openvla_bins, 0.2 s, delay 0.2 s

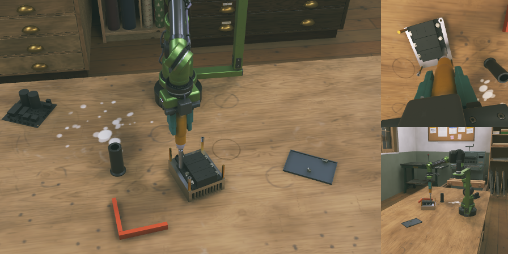R -27 -1 1298, 0 74 67, -92 26 -28, 35. Camera 1070, 0 -75 -66

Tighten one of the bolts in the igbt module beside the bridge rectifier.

128 129 128 128 128 128 0
